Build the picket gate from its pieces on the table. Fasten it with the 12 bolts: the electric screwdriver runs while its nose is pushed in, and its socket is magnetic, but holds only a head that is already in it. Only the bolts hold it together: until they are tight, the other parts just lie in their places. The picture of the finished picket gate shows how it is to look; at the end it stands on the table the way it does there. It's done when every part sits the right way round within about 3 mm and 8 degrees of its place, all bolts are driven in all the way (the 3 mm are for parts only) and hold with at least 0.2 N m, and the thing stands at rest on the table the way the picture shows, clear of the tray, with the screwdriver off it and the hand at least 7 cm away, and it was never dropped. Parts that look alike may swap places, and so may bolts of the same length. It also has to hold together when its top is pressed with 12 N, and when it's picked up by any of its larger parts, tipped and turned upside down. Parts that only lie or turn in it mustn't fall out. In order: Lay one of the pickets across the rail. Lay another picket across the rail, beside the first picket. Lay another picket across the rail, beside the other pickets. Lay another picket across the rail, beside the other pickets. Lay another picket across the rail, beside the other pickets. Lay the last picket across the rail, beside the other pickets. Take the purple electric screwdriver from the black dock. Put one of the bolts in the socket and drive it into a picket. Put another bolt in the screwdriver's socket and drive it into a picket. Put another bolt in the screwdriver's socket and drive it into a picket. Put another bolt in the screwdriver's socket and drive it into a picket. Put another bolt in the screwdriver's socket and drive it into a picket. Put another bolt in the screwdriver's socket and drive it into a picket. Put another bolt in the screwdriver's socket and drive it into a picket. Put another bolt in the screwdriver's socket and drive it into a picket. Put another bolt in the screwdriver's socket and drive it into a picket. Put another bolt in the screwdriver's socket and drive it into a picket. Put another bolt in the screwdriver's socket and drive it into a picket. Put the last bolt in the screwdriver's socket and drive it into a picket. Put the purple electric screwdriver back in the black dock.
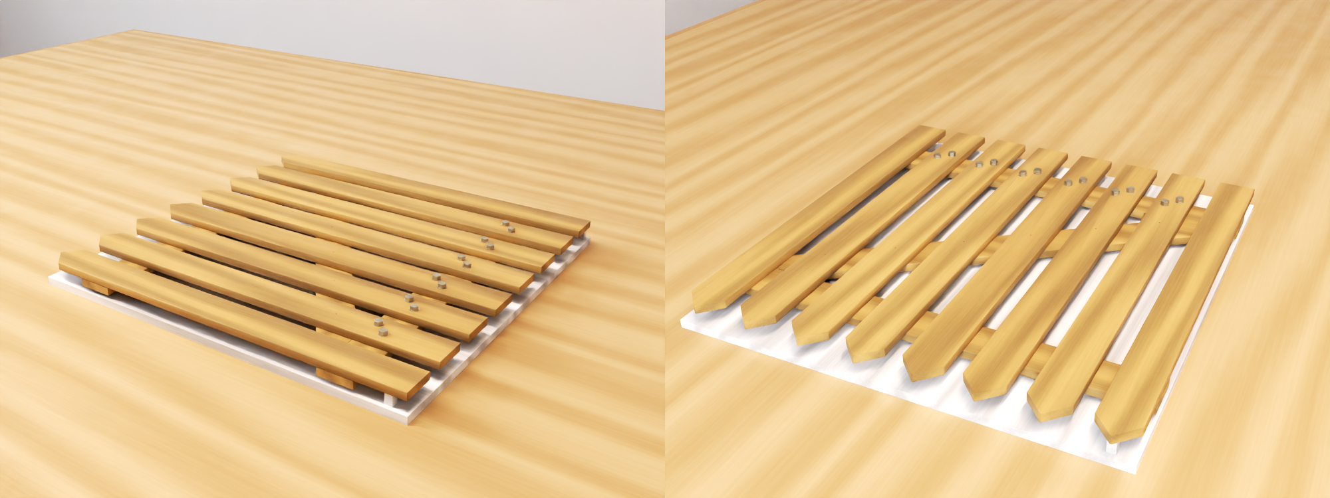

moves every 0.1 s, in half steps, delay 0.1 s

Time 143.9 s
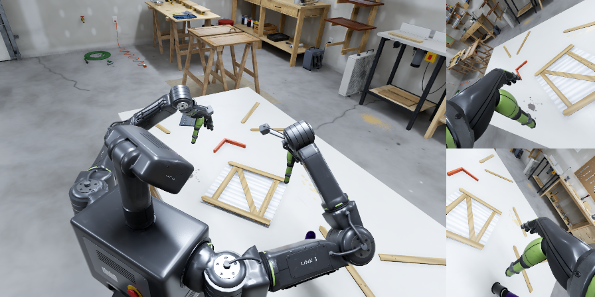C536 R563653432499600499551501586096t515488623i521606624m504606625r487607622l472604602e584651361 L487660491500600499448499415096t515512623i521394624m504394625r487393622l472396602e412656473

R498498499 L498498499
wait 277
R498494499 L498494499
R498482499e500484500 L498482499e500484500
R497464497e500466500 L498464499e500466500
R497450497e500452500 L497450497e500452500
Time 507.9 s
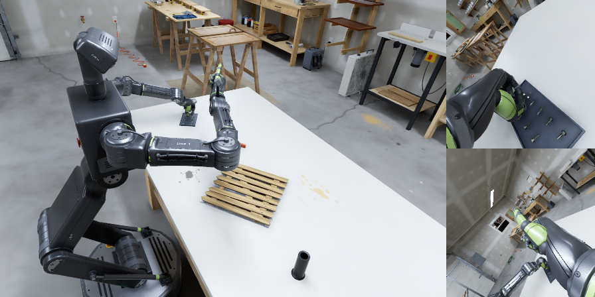C536 R487628558431490571572488568000t567594579i522544575m505540572r489538569l471546575e508639432 L459734656507600506460508409000t517461606i519448608m507456569r490459562l478460555e376665603

hold
hold
hold
hold
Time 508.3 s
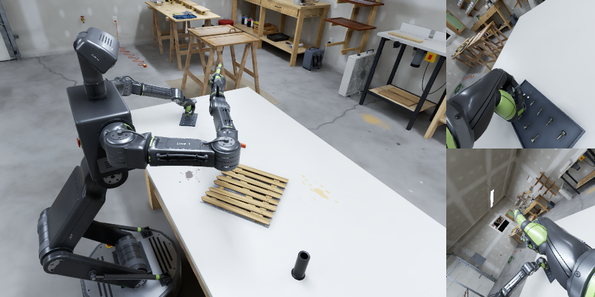C536 R487628558431490571572488568000t567594579i522544575m505540572r489538569l471546575e508639432 L459734656507600506460508409000t517461606i519448608m507456569r490459562l478460555e376665603

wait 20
L501494493498504496500
L503492487498506490500
L505488478496512483500
L506484471493516476500
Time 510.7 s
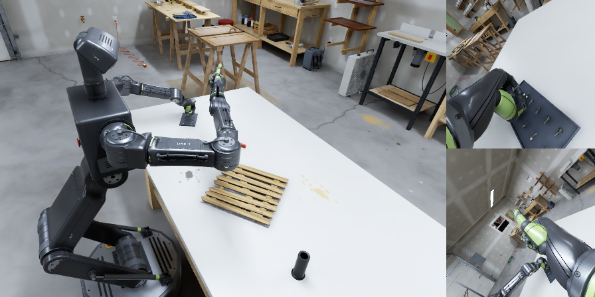C536 R487628558431490571572488568000t567594579i522544575m505540572r489538569l471546575e508639432 L460733653514599503456509410000t517461606i519448608m507456569r490459562l478460555e373664603

Rm500501495 L508480465493518471500
L510478462491520470500
L512480460490520471500
L513480462490520471500
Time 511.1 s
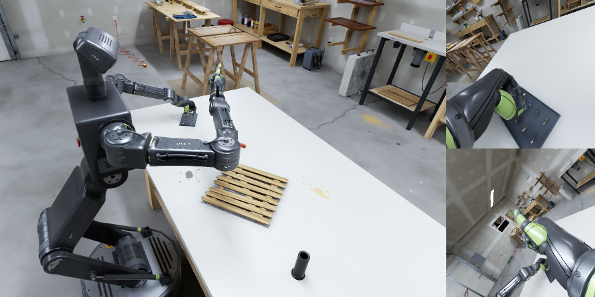C536 R487628558431490571572487568000t567594579i522544575m505540571r489538569l471545575e508639432 L463729646535594494447514417000t517461606i519448608m507456569r490459562l478460555e365663603

L515480460488520470500
L513480459488520470500
L513480456488518470500
L514482455487516469500
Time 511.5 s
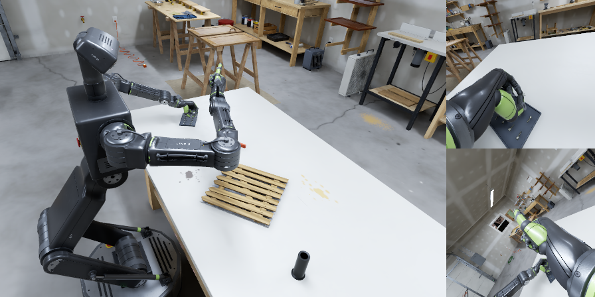C536 R487628558431490571572488568000t567594579i522544575m505540571r489538569l471545575e508639432 L467725637553583481439521423000t517461606i519448608m507456569r490459562l478460555e361661603

L517482451487516469500
L518480450487514469500
L517480444484514469500
L518480440484514469500
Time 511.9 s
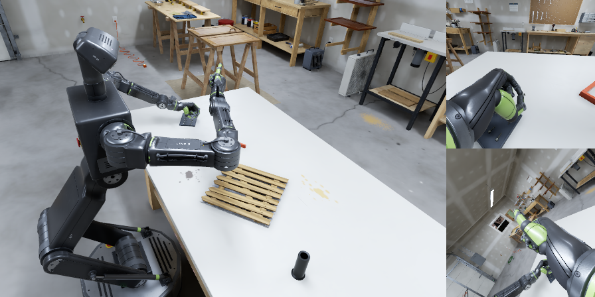C536 R487628558431490571572488568000t567594579i522544575m505540571r489538569l471545575e508639432 L471722628566569469437527427000t517461606i519448608m507456569r490459562l478460555e362659604

L521478437484510469500
L523478431483508468500
L525478425483506468500
L527478423481502469500
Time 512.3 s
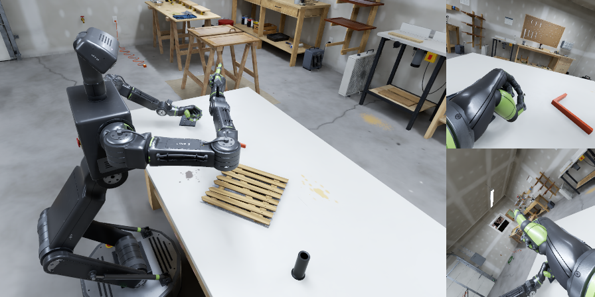C536 R487628558431490571572488568000t567594579i522544575m505540571r489538569l471545575e508639432 L477717614577547456439533428000t517461606i519448608m507456569r490459562l478460555e363663603

L528480419478498469500
L527480416478496469500t501498499
L528478412478492474500
L528478409476490475500
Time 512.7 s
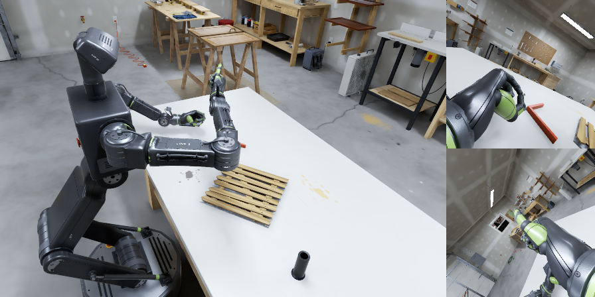C536 R487628558431490571572488568000t567594579i522544575m505540571r489538569l471545575e508639432 L484711595586519453449534421000t517461606i519448608m507456569r490459562l478460555e366676598

L529480405475488477500
L529480405474484478500
L530480406474482481500
L530480406474482484500e540568442
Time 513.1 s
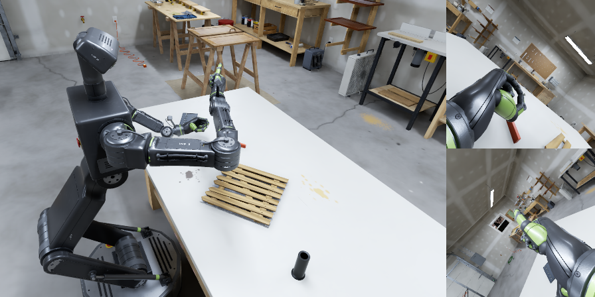C536 R487628558431490571572488568000t567594579i522544575m505540571r489538569l471545575e508639432 L490707578592499460462526411000t518461606i519448608m507456569r490459562l478460555e369687591

L528482406473480486500
L525484409472478487500
L527484413473478488500
L526484421478480489500e552546418
